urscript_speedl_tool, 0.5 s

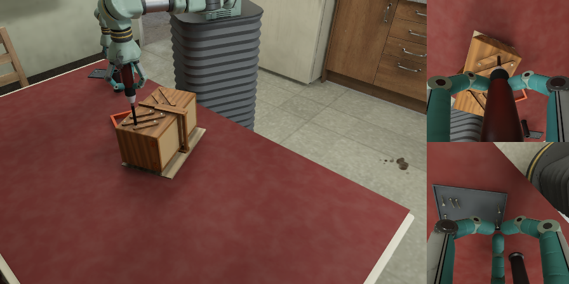R -521 760 1675, 0 100 0, 84 0 -53, 11, tips 0 -14 133, 12 7 133, -12 7 133. L -257 511 940, 0 100 -1, -85 0 -52, 26, tips 0 23 132, 18 -9 132, -17 -8 132. Base. Camera 835, 0 61 79, 100 1 0

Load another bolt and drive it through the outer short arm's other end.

speedl(in_tool([0.000, 0.000, 0.000, 0.00, 0.00, 0.00]), a=5) # right
rq_move(235) # right
set_thumb([0.000, 0.000, 0.000]) # right
set_index([0.000, 0.000, 0.000]) # right
set_middle([0.000, 0.000, 0.000]) # right
speedl(in_tool([-0.002, -0.004, 0.002, 0.00, 0.00, 0.00]), a=5) # left
rq_move(235) # left
set_thumb([0.000, 0.000, 0.000]) # left
set_index([0.000, 0.000, 0.000]) # left
set_middle([0.000, 0.000, 0.000]) # left
set_base([0.000, 0.000, 0.000])
